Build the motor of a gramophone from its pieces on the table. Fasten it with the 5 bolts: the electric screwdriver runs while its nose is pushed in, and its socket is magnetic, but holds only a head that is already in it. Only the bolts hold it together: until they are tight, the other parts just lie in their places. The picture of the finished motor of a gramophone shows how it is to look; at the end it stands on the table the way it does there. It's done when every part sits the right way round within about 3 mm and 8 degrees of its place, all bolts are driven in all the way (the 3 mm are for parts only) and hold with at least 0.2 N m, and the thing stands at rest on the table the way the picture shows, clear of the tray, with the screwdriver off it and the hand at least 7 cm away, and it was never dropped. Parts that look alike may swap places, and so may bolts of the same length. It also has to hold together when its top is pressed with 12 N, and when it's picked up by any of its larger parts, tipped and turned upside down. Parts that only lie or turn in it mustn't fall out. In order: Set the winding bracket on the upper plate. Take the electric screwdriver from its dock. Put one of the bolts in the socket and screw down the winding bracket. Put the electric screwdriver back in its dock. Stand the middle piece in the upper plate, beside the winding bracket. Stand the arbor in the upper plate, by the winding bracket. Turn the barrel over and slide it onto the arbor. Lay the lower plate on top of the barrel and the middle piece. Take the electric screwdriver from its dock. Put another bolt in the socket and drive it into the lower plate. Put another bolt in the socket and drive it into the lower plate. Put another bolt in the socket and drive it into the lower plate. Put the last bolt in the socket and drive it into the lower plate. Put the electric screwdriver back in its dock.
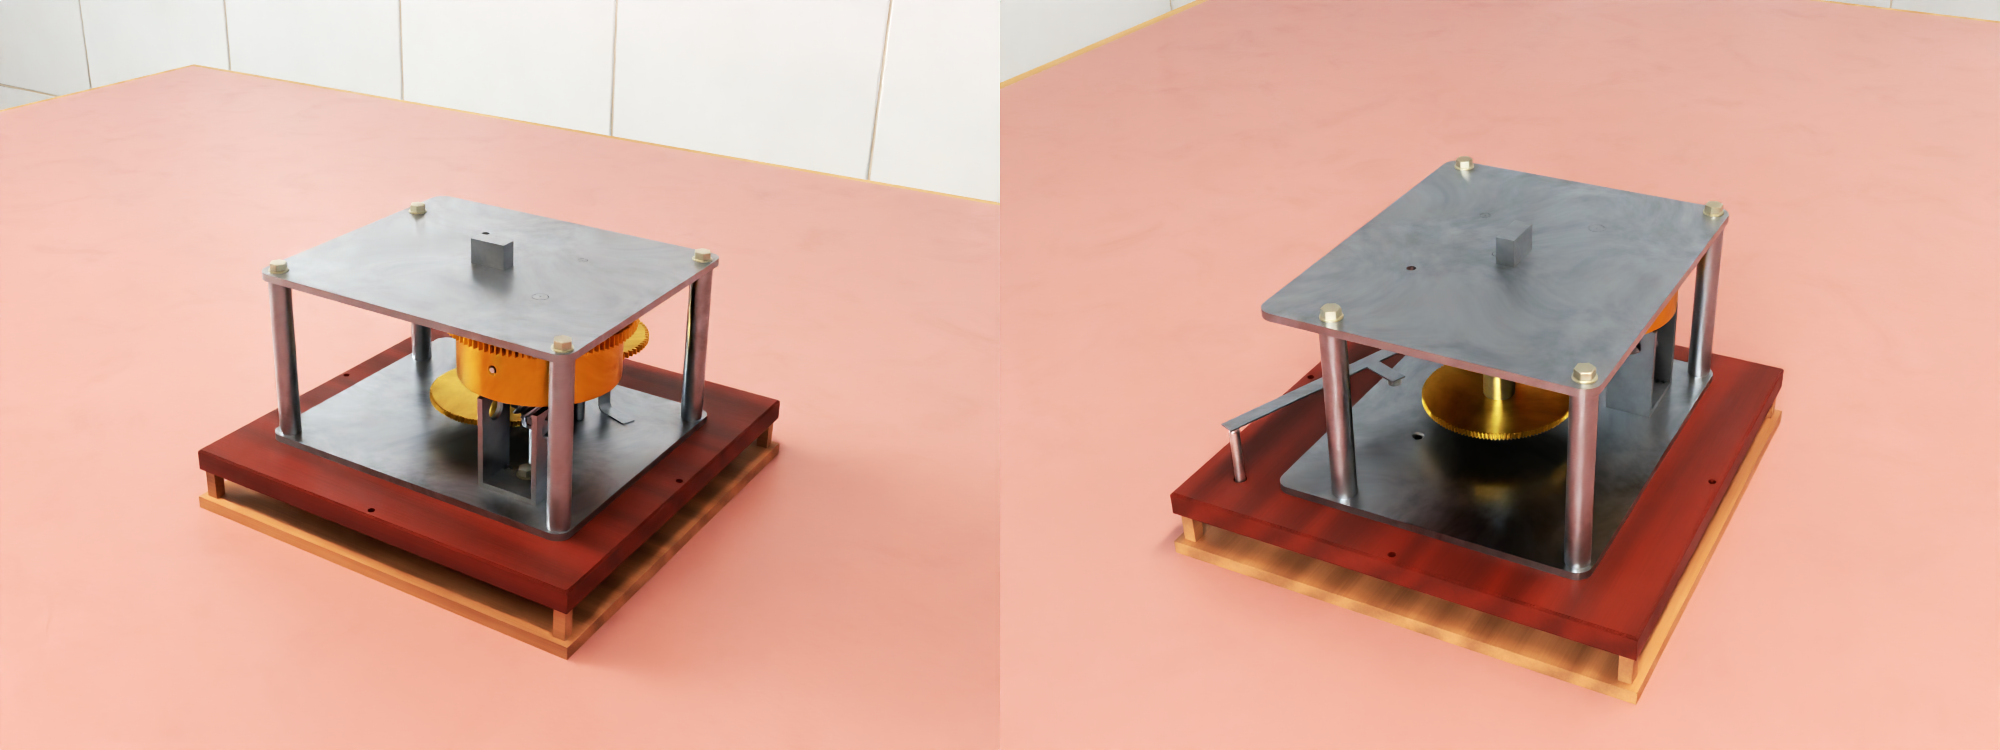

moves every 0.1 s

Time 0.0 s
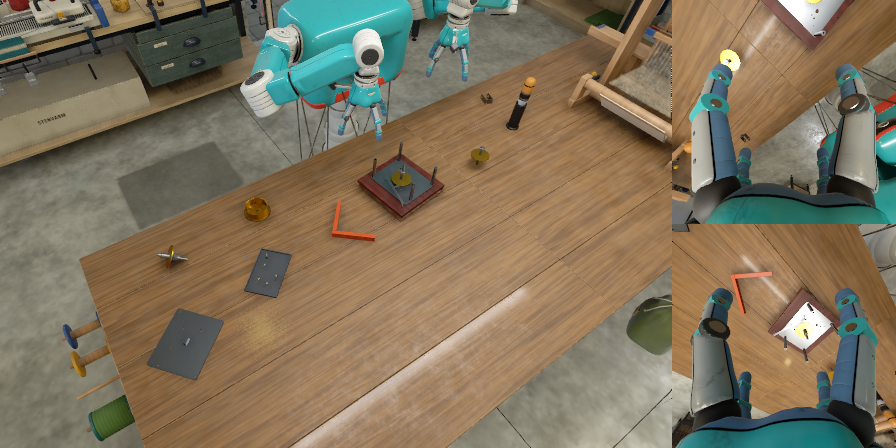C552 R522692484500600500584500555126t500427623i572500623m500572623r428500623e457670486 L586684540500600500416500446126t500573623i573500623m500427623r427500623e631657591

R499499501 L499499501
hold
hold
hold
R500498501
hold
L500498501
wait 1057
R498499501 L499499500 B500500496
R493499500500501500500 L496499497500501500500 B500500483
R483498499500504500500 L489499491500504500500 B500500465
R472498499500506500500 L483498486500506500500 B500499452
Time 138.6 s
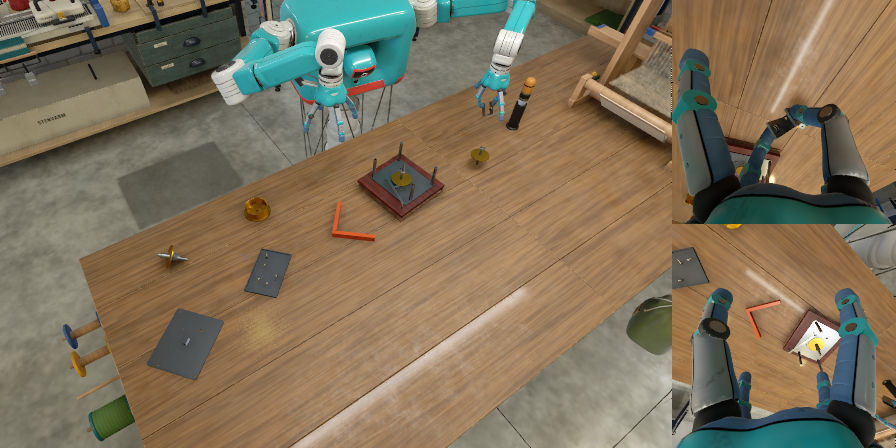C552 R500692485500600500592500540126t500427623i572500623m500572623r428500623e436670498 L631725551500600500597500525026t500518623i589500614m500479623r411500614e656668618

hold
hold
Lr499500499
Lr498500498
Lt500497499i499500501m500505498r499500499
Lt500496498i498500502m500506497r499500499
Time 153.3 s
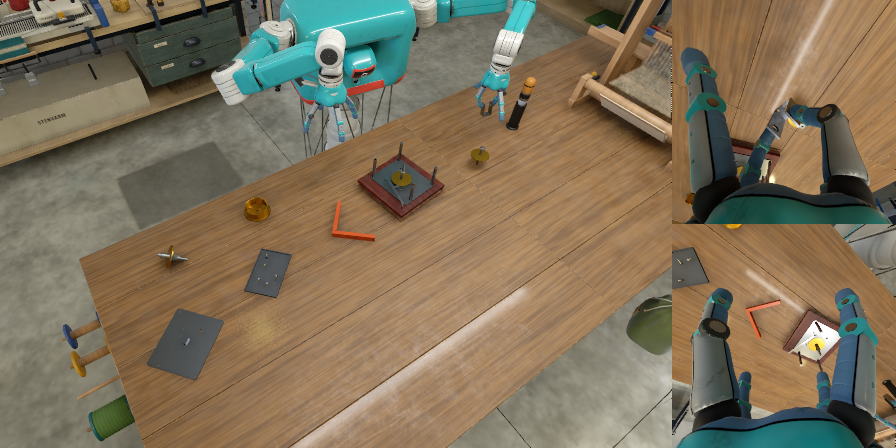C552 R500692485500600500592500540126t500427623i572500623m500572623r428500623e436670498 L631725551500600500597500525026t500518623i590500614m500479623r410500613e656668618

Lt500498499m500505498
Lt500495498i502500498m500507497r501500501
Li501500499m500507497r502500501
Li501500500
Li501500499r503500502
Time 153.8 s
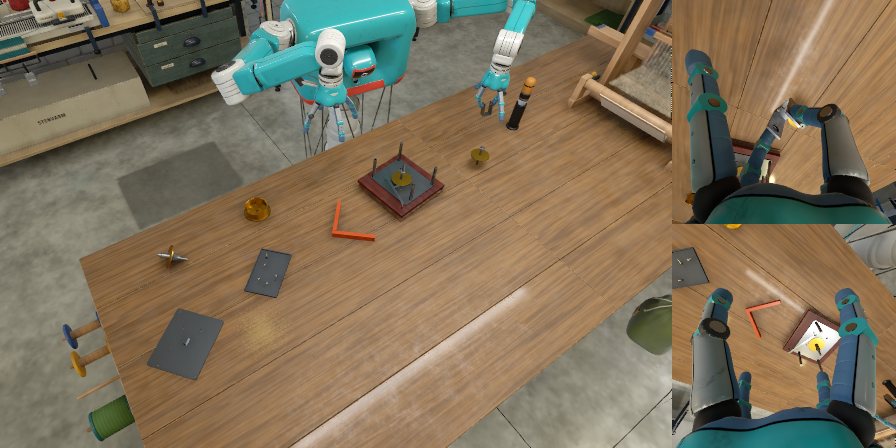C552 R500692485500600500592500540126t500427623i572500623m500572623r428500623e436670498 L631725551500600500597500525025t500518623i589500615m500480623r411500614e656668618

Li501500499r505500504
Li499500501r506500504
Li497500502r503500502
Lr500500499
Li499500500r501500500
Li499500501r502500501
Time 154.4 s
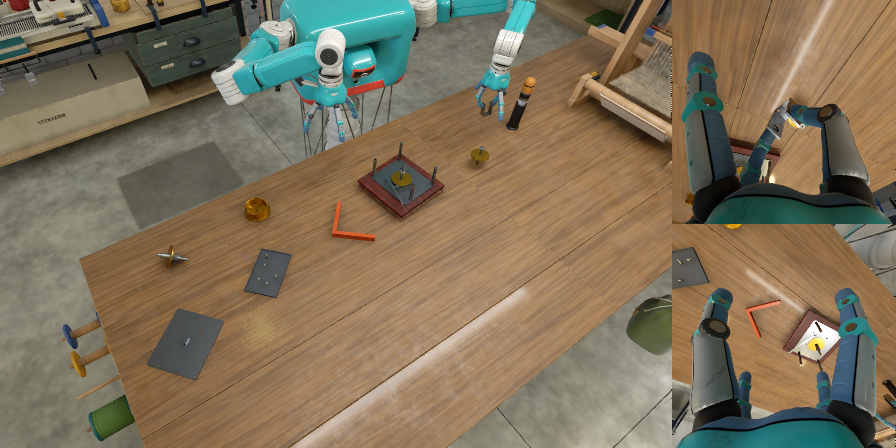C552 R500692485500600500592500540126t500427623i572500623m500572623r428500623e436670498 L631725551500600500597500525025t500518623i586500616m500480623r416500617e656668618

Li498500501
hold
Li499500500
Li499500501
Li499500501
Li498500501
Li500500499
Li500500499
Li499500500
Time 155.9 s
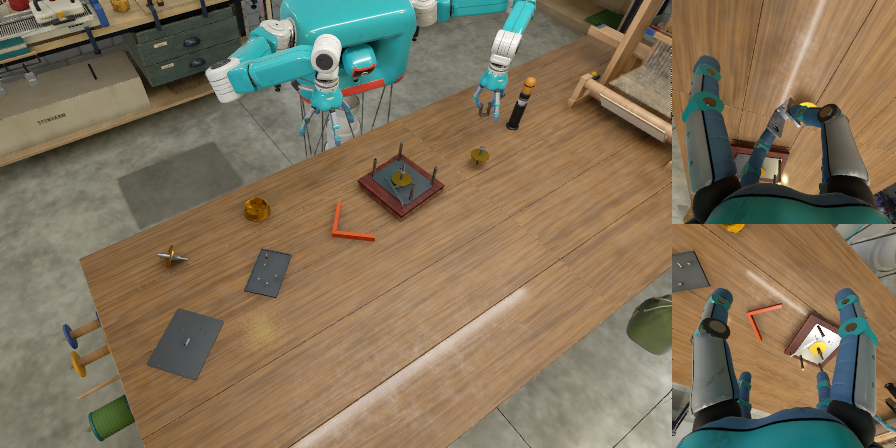C552 R497695484500600500592500540126t500427623i572500623m500572623r428500623e432669499 L629725549499600500599501514025t500518623i582500618m500480623r417500618e656667617

R470532498e462495515 L478497489499534501500
R468535498 L476497487498538501500e497503482
R468535500 L476498487497539500500
R468534499 L476499488497540500500
R469532497 L475500489498540500500
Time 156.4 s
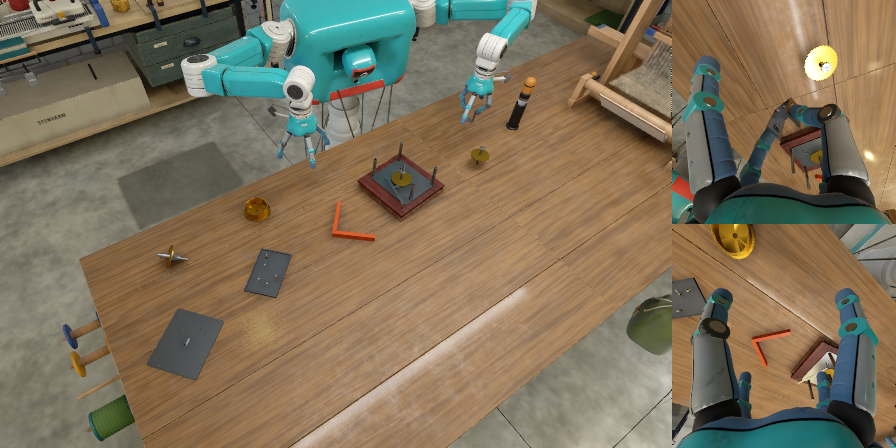C552 R478717483500600500592500540126t500427623i572500623m500572623r428500623e412671508 L615725542497600497579500439025t500518623i582500619m500480623r417500618e654670607

R477523496 L475499489497539499500
R486514498 L474498489496540499500
R493506500 L475497489497540499500
L476498488497540499500e492502480
L476498488496540499500
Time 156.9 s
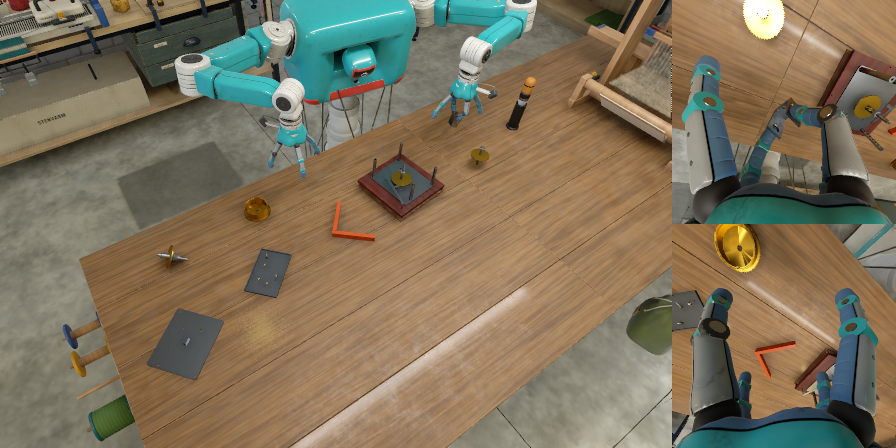C552 R473723482500600500592500540126t500427623i572500623m500572623r428500623e406673511 L601725535495600494515494401025t500518623i582500619m500480623r417500618e650672596

L476499489496540499500
L475499489496539498500
L475498488496539498500
L475497488496540497500
L475498488496540497500
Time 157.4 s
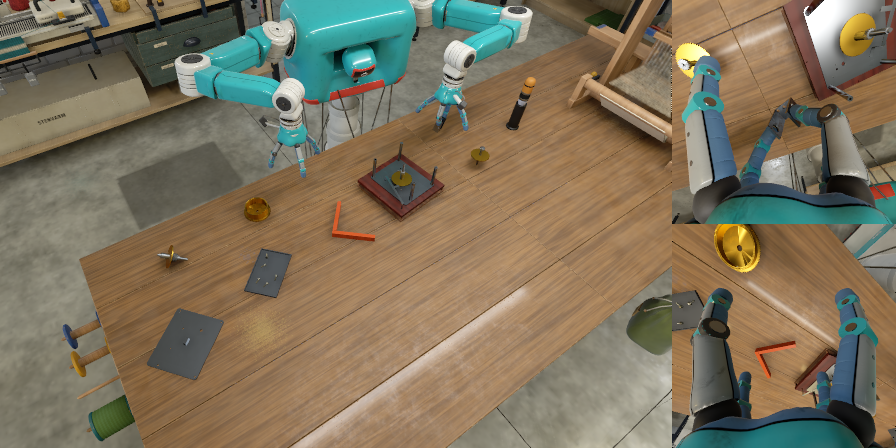C552 R473723482500600500592500540126t500427623i572500623m500572623r428500623e406673511 L587725528493599491442489419025t500518623i582500619m500480623r417500618e644675584

L475498488495540497500
L475498488495539497500
L474498488495539497500
L474498488495540496500e484499482
L475498487495540496500
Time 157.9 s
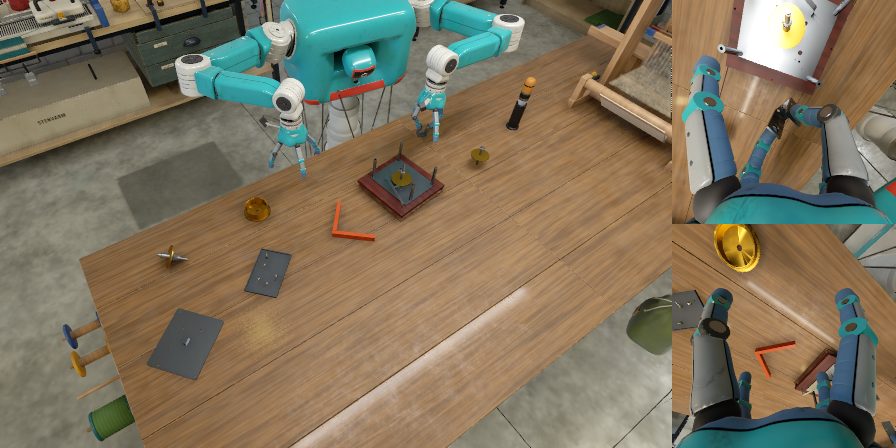C552 R473723482500600500592500540126t500427623i572500623m500572623r428500623e407674511 L573726521491599488402489483025t500518623i582500619m500480623r417500618e635676574

L476498487495539496500
L475498487494539496500
L475499488494539495500
L480503491494538495500
L487507494495535496500
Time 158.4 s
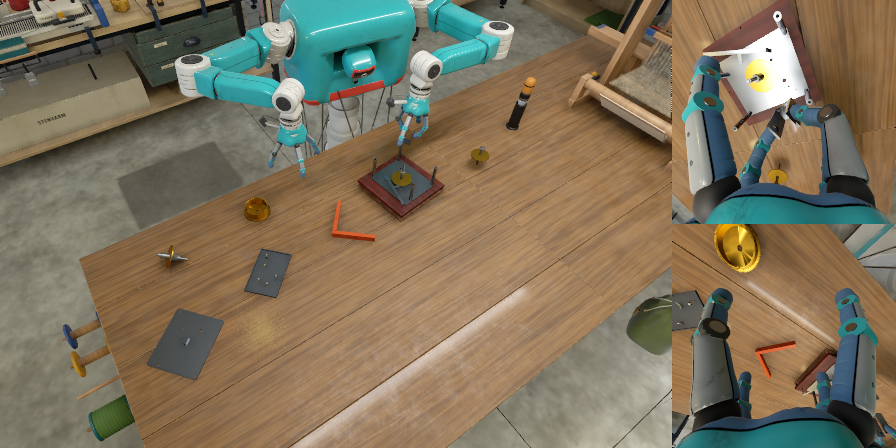C552 R473723482500600500592500540126t500427623i572500623m500572623r428500623e407674511 L560727515489598484416499554025t500518623i582500619m500480623r417500618e626678565

L494509498496527497500
L499508501497518497500
L500504502498509499500
hold
L500498501500500500500
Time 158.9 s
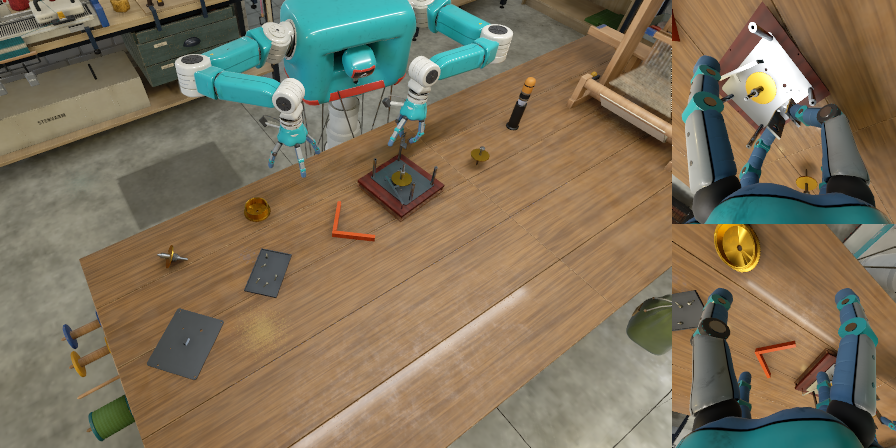C552 R473723482500600500592500540126t500427623i572500623m500572623r428500623e407674511 L560730515488598483431504572025t500518623i582500619m500480623r417500618e625680565

hold
hold
hold
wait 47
L501505500
L502514499
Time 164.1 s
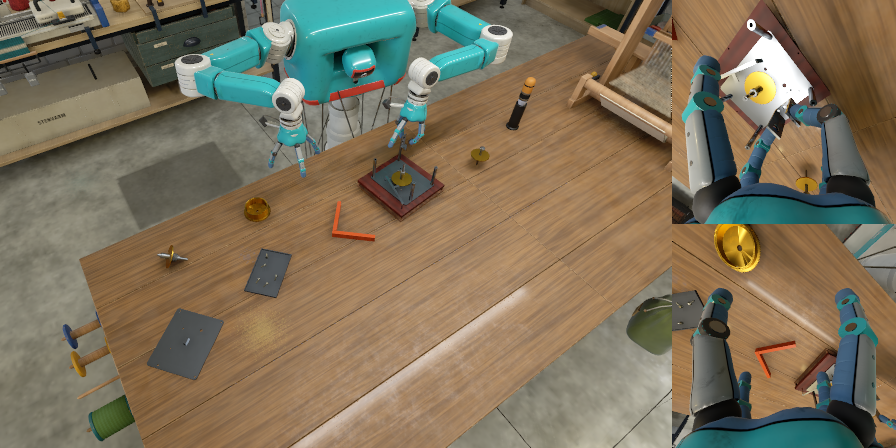C552 R473723482500600500592500540126t500427623i572500623m500572623r428500623e407674511 L560732515488598483431504572025t500518623i582500619m500480623r417500618e625681565

L502522499
L501527501
L501530502
L500529502
L500523501
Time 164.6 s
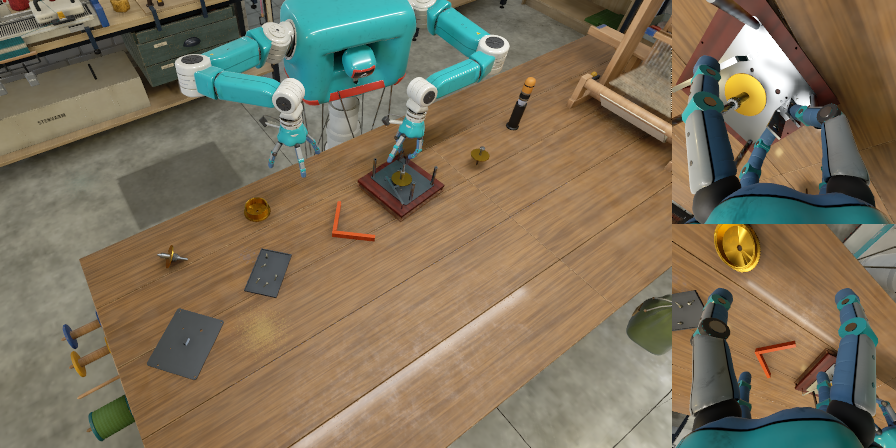C552 R473723482500600500592500540126t500427623i572500623m500572623r428500623e407674511 L561749515488598484431504572025t500518623i582500619m500480623r417500618e626690565

L499515500
L499508501
hold
hold
L499497500
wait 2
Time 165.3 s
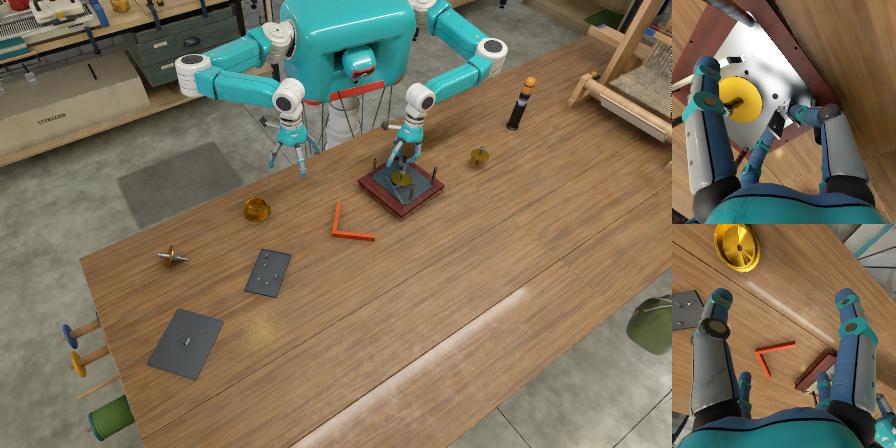C552 R473723482500600500592500540126t500427623i572500623m500572623r428500623e407674511 L560752514488598483431504572025t500518623i582500619m500480623r417500618e625692565

hold
hold
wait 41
L499499501
L498500501
hold
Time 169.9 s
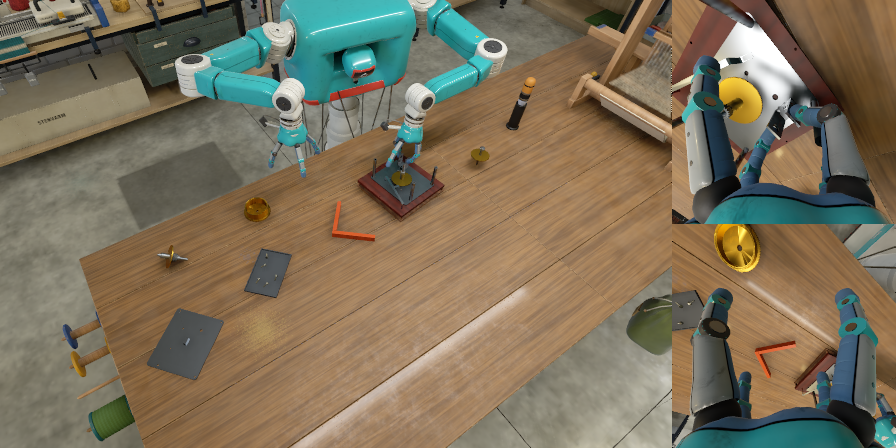C552 R473723482500600500592500540126t500427623i572500623m500572623r428500623e407674511 L560752514488598483431504572025t500518623i582500619m500480623r417500618e625692565

hold
hold
L500500501
L500501501
L500501501
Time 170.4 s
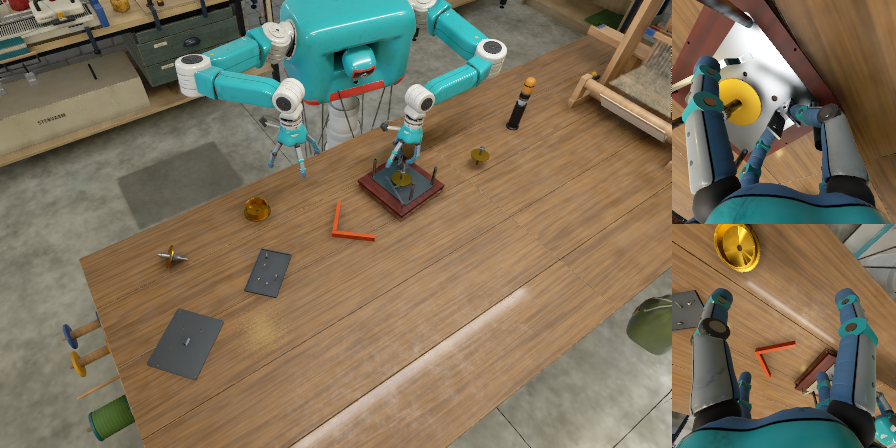C552 R473723482500600500592500540126t500427623i572500623m500572623r428500623e407674511 L560753514488598483431504572025t500518623i582500619m500480623r417500618e625693565

L499500500
L499500500
hold
hold
hold
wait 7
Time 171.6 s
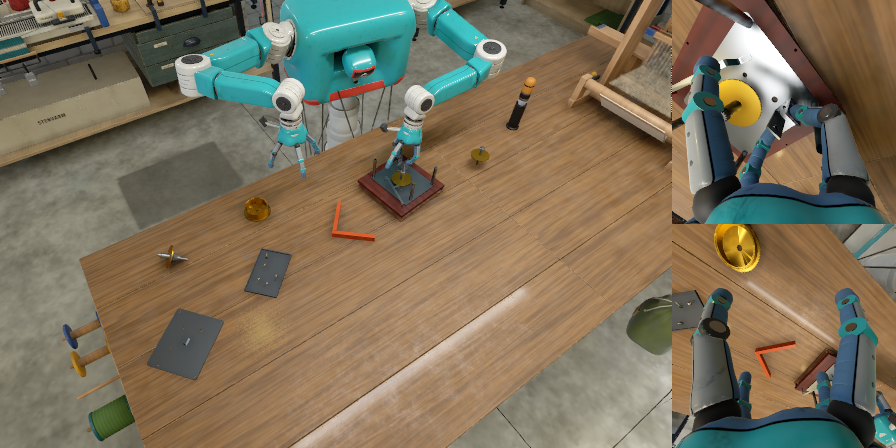C552 R473723482500600500592500540126t500427623i572500623m500572623r428500623e407674511 L560754514488598483431504572025t500518623i582500619m500480623r417500618e624693565

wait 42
Lt500497499m500504499
Lt500499500m500501500
Lt500501500m500499500
Lt500503500m500498500
Lm500497500
hold
Lm500499500
L499498501t500502500i507500496r493500496
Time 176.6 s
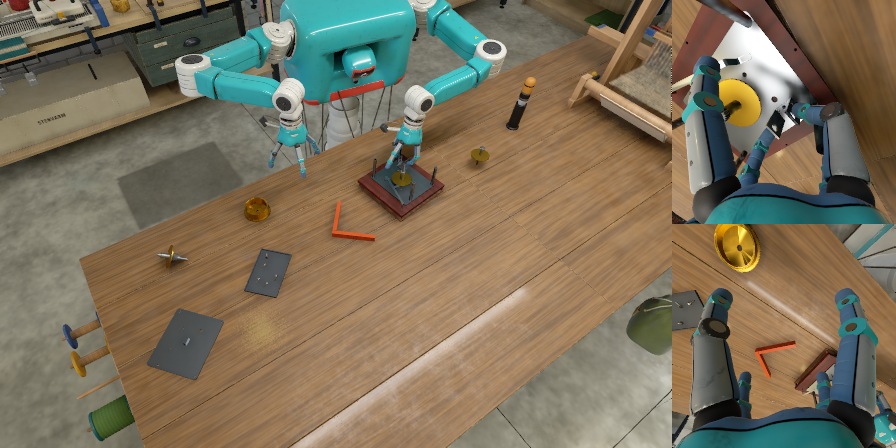C552 R473723482500600500592500540126t500427623i572500623m500572623r428500623e407674511 L560754514488598483431504572031t500521623i583500618m500476623r417500618e625693565

Lt500505500i510500493m500497500r491500494
Lt500505500i510500493r490500493
Li507500494r493500494
Li506500495r495500496
Lt500502500i503500497m500498500r498500498
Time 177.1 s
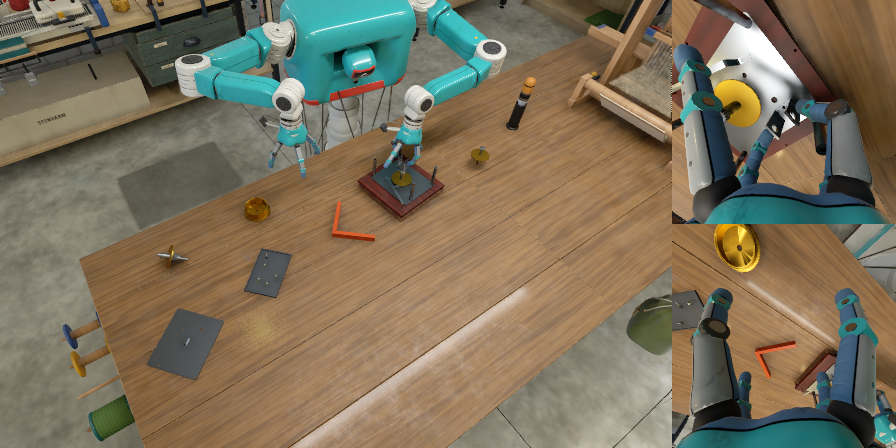C552 R473723482500600500592500540126t500427623i572500623m500572623r428500623e407674511 L560754514488598483431504572039t500526623i594500611m500474623r406500611e624693565

L500497500i503500497r497500497
L500496500
L499495501r497500497
L499492501r498500498
L499487500
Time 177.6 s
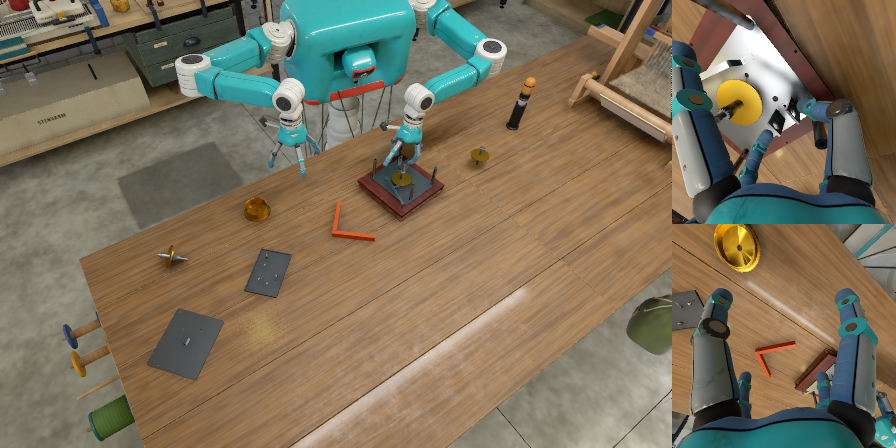C552 R473723482500600500592500540126t500427623i572500623m500572623r428500623e407674511 L559752514488598484431504572042t500528623i596500609m500472623r407500611e624692565

L499480500
L499472501r498500498
L500466501
L500464500r498500498
L500468500
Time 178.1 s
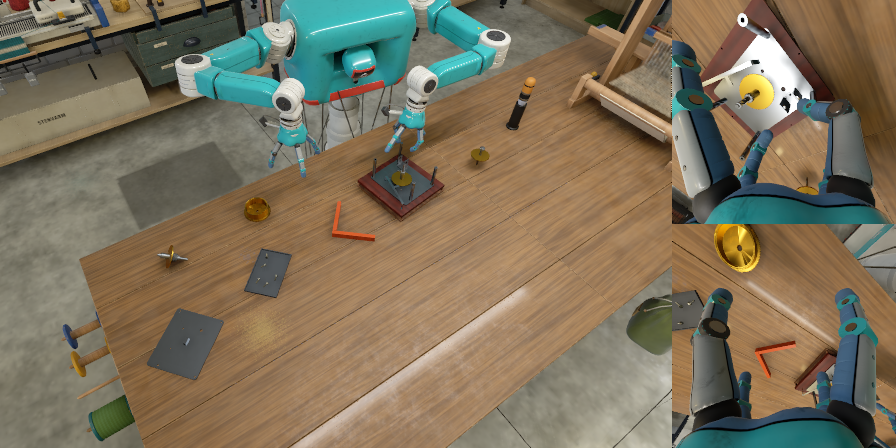C552 R473723482500600500592500540126t500427623i572500623m500572623r428500623e407674511 L559738514488598483431504572042t500528623i596500609m500472623r408500612e625684564

L499475500r498500498
L500484500r498500498
L500492501r498500498
hold
hold
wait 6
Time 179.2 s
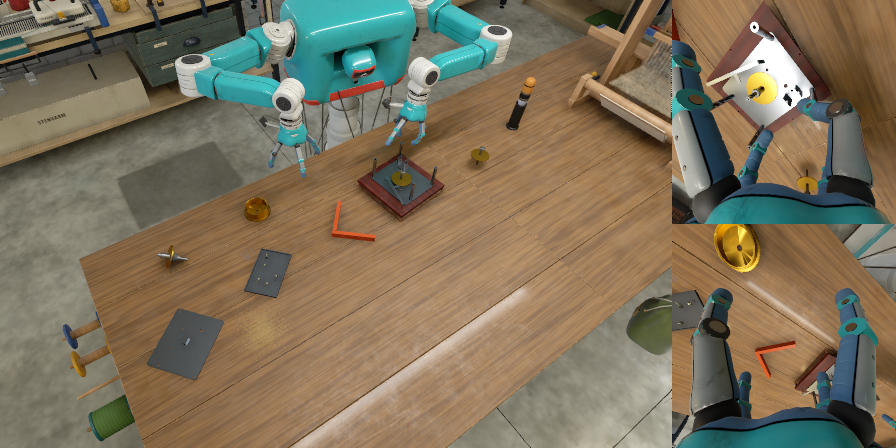C552 R473723482500600500592500540126t500427623i572500623m500572623r428500623e407674511 L559731514488598483431504572042t500528623i596500609m500472623r410500614e625680564

hold
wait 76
Lt500502501i500500501m500498501r493500494
Lt500511504i495500505m500489503r498500499
Lt500526504i486500510m500473503r508500505
Lt500538500i479500513m500462500r517500510
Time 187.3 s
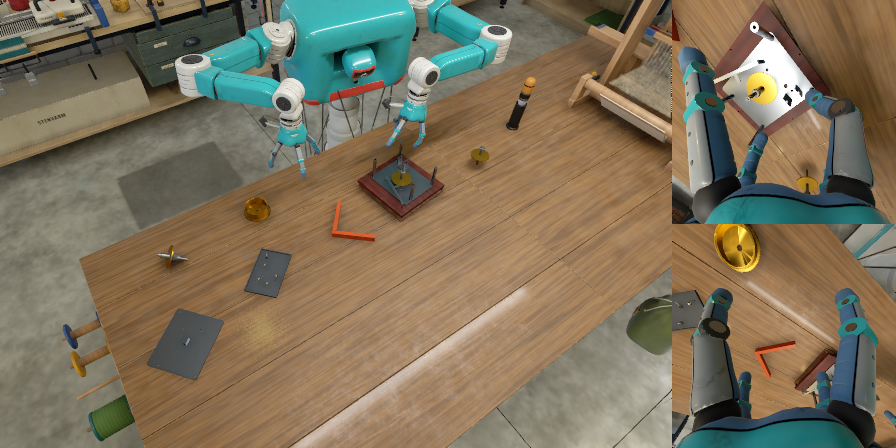C552 R473723482500600500592500540126t500427623i572500623m500572623r428500623e407674511 L559731514488598483431504572076t500545627i587500616m500456627r412500615e625680564

Lt500533497i482500510m500465497r518500510
Li489500505
Lt500509497i497500500
Lt500503499i501500498
Li503500497
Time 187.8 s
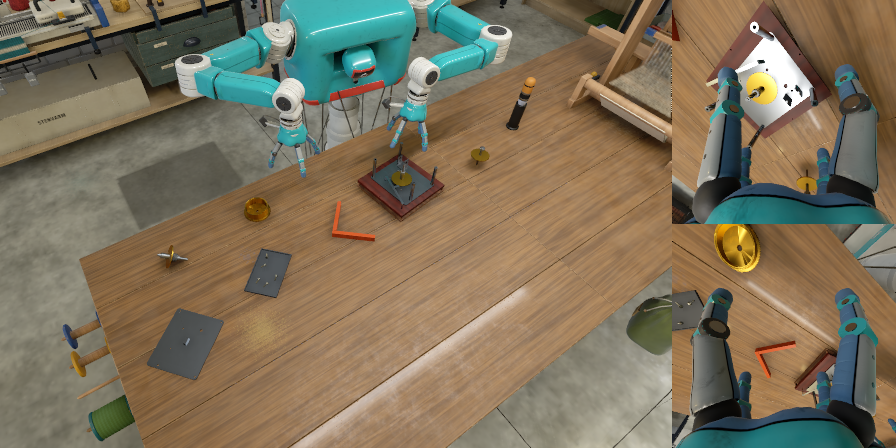C552 R473723482500600500592500540126t500427623i572500623m500572623r428500623e407674511 L559731514488598483431504572126t500573623i569500626m500428623r427500623e625680564

hold
hold
Li503500498
hold
hold
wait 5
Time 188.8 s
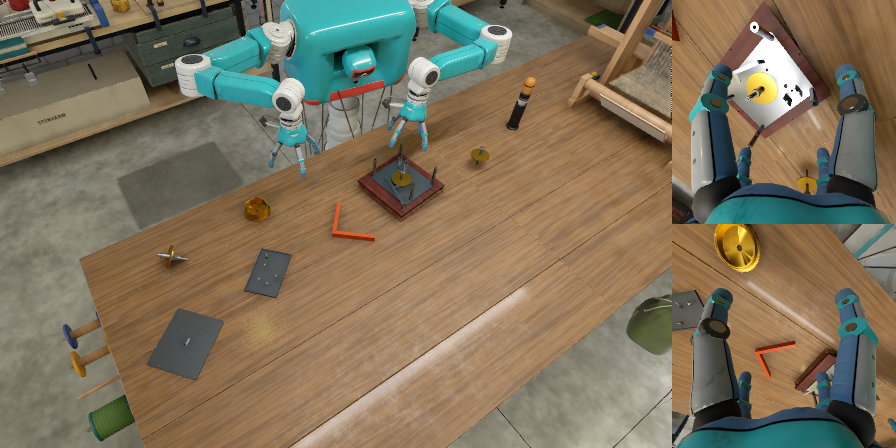C552 R473723482500600500592500540126t500427623i572500623m500572623r428500623e407674511 L559731514488598483431504572126t500573623i573500623m500427623r427500623e625680564

L505497503501499500500t500497501i496500502m500504502r504500502
L513495508501496500500t500494502i491500503m500508503r509500503
L524492515502492500500r508500502
L534489522503488501500
L541488525503486501500m500503500
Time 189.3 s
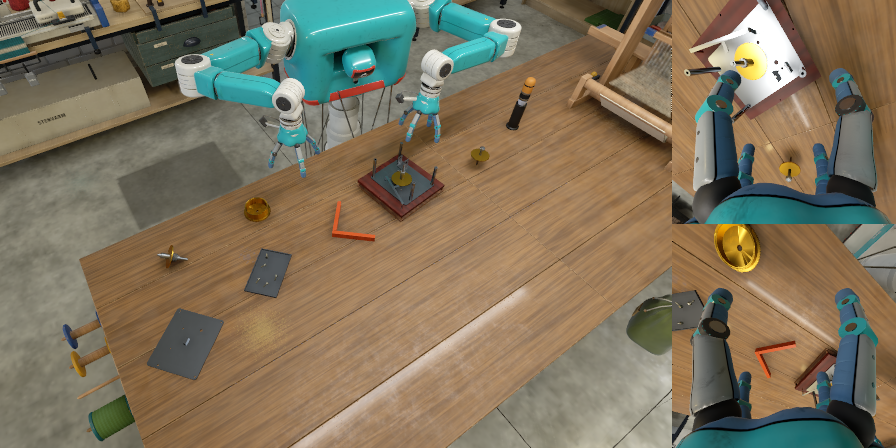C552 R473723482500600500592500540126t500427623i572500623m500572623r428500623e407674511 L572728521490598485421501561119t500567625i565500626m500435626r436500626e633679571

L545488526503485501500t500499500i498500500m500502500r501500500
L544488526503485501500i499500500e528490537
L541489525504485501500t500499500i499500500m500501500r501500500
L540489525504484500500t500499500i499500500r502500500
L541487526504484500500t500498500i498500500m500502500
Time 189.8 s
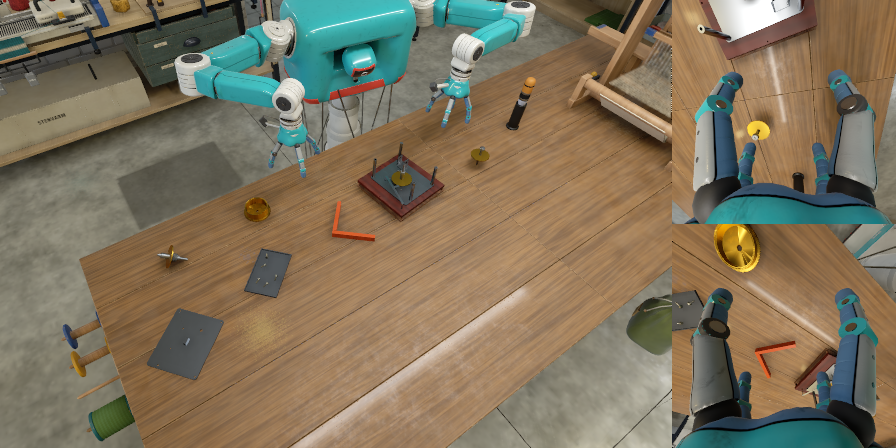C552 R473723482500600500592500540126t500427623i572500623m500572623r428500623e407673511 L596722535492599489406497535115t500565625i562500626m500437626r438500626e648674591

L542484525503485500500
L542485526503485500500t500498499i498500499m500502499r502500499
L541486526503485500500
L542488526503484500500t500498499i498500499m500502499r502500499
L543488526503484500500t500497500i498500500m500503500r503500500
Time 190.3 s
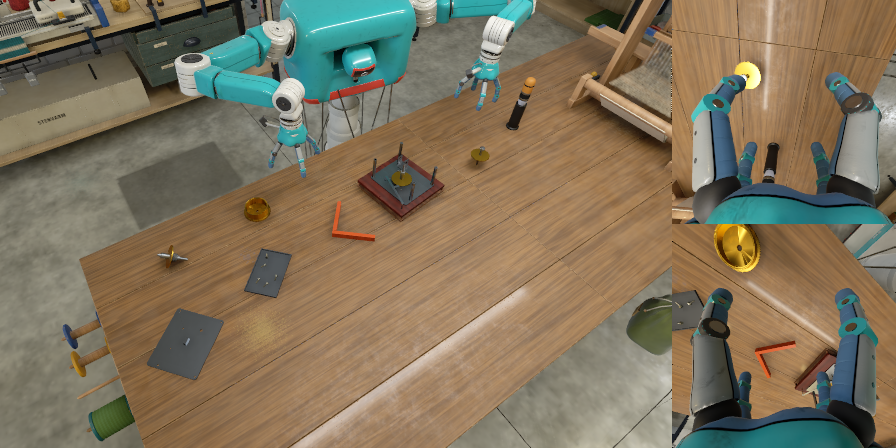C552 R473723482500600500592500540126t500427623i572500623m500572623r428500623e407673511 L620715548495600492400495506108t500562624i559500625m500441625r441500625e656669614

L543487527503485500500t500496500i497500500m500504500r503500500
L543487526503485500500i497500500r503500500
L543489525503484499500t500497499i496500499m500503499r503500499
L543492524502484499500r503500499
L543494525502485499500t500497499i497500499m500503499r503500499
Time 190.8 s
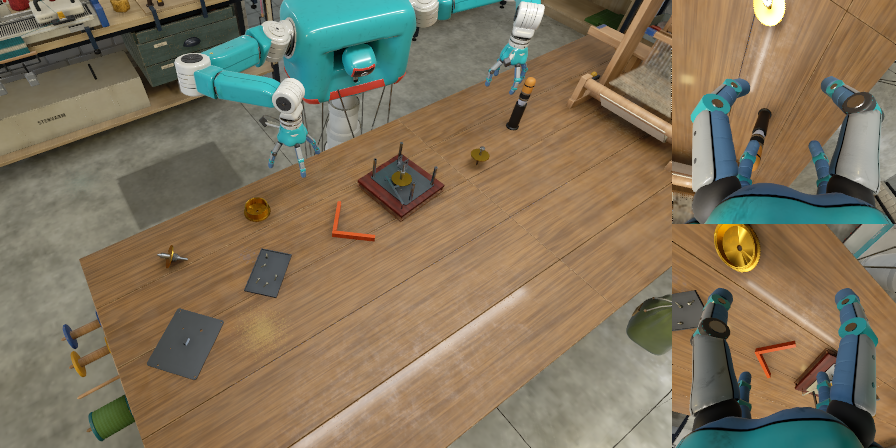C552 R473723482500600500592500540126t500427623i572500623m500572623r428500623e406673511 L642711561497600495402496479099t500558624i555500625m500445625r445500624e656665634

L543495526503485499500t500496500i497500499m500504499r504500500
L543497526503484499500t500495500i495500499m500505499r505500500
L542498524502485499500t500495500i495500500m500505500r505500500
L541499523502486499500t500495500i495500500m500505500r505500500
L535499519501488498500t500495500i495500500m500505500r505500500
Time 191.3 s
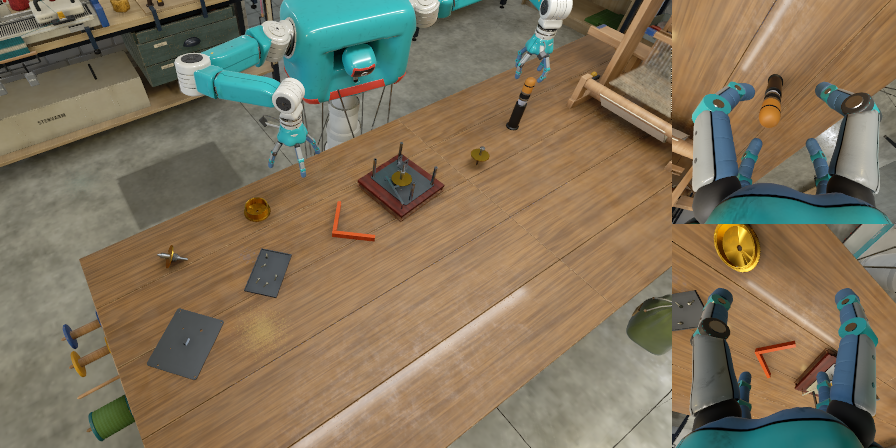C552 R473723482500600500592500540126t500427623i572500623m500572623r428500623e406673511 L666710574498600499413498451086t500551624i549500624m500451624r451500624e654663645

L524499514501492498500t500495499i495500499m500505499r505500499
L512498509501496499500t500495499i495500499m500505499r505500499
L504498504t500495499i495500499m500505499r506500499
L500498502500499500500t500494500i493500499m500507499r507500499
Lt500494500i493500499m500507499r507500499
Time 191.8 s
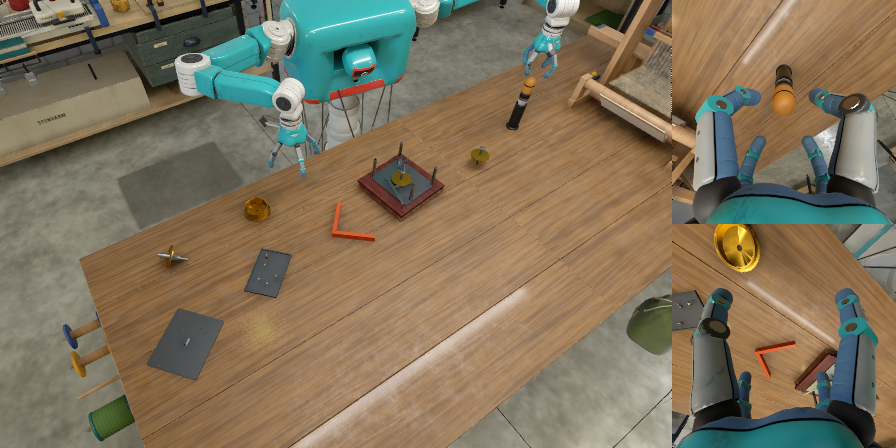C552 R473723482500600500592500540126t500427623i572500623m500572623r428500623e406673511 L673710578500600500417500444071t500543623i541500623m500459623r459500623e653662648

Lt500494500i493500500m500507500r506500500
Lt500501501i503500501m500497501r497500501
hold
Lt500503500
L500498500r498500500
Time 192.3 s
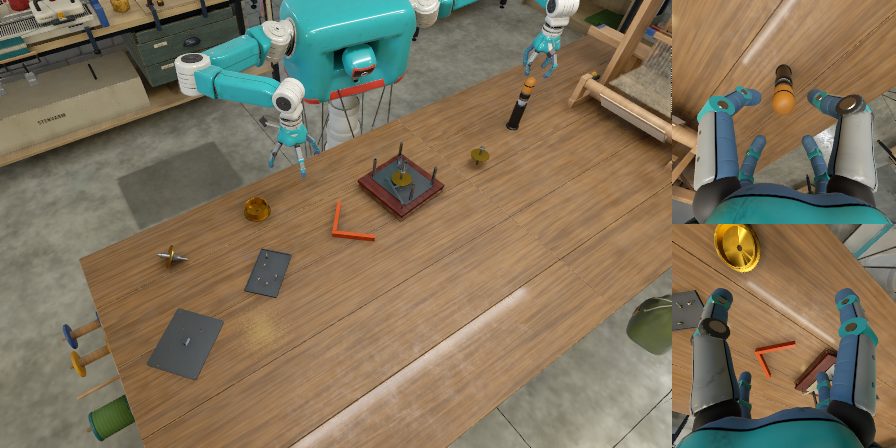C552 R473723482500600500592500540126t500427623i572500623m500572623r428500623e406673511 L673710578500600500417500444069t500542623i541500623m500459623r459500623e653662648

hold
hold
hold
hold
hold
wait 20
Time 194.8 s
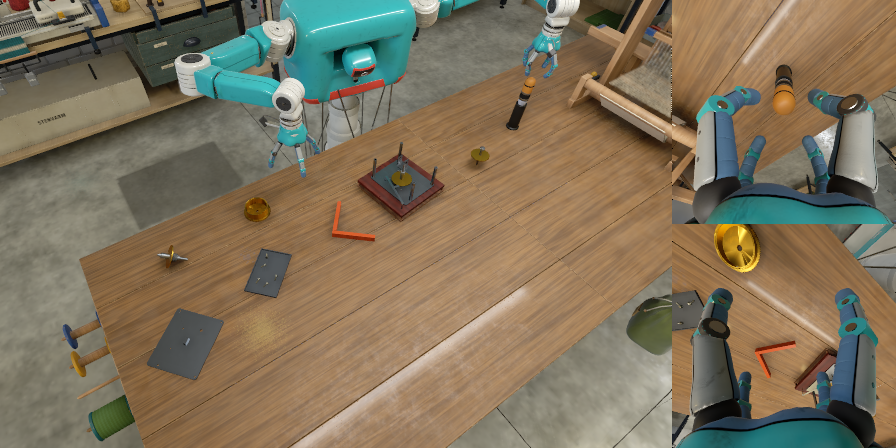C552 R473723482500600500592500540126t500427623i572500623m500572623r428500623e406673511 L673710578500600500417500444070t500542623i541500623m500458623r459500623e653662647

L500503501
L500513501
L500522501
L501527502
L501531502
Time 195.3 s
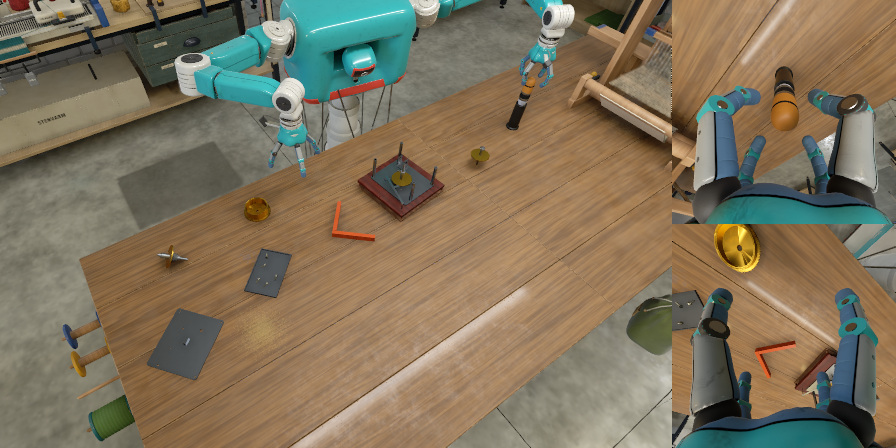C552 R473723482500600500592500540126t500427623i572500623m500572623r428500623e406673511 L673721578500600500417500444070t500542623i541500623m500458623r459500623e654663648

L500533502
L499531502
L499527501
L500521500
L500514500
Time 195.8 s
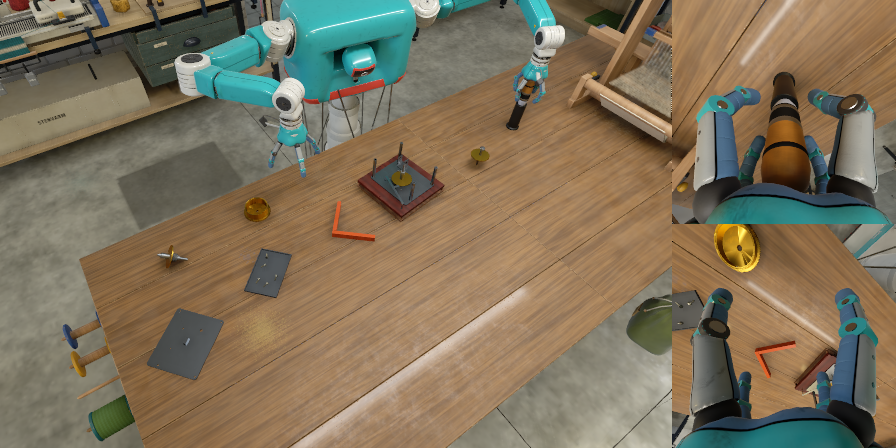C552 R473723482500600500592500540126t500427623i572500623m500572623r428500623e406673511 L673736578500600500417500444070t500542623i541500623m500458623r459500623e655667647

L500507501
L500502501
hold
hold
hold
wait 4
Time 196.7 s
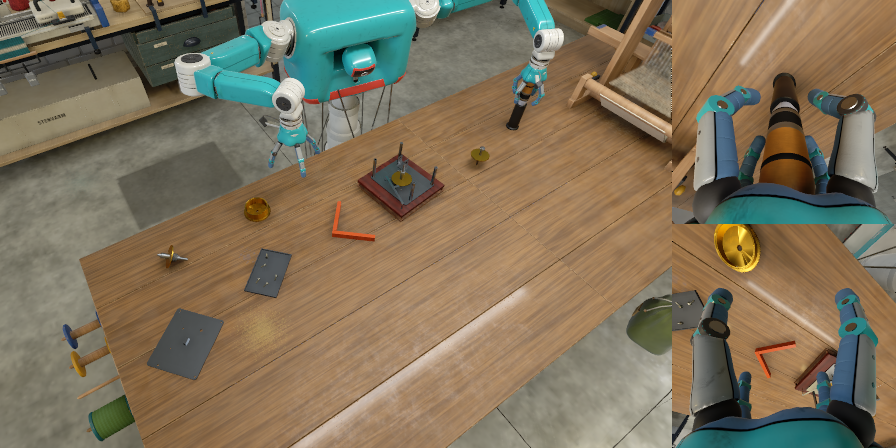C552 R473723482500600500592500540126t500427623i572500623m500572623r428500623e406673511 L673738578500600500417500444070t500542623i541500623m500458623r459500623e655668647

hold
hold
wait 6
L499498501
Lt500494500i494500500m500506500r506500500
Lt500488500i488500500m500512500r512500500
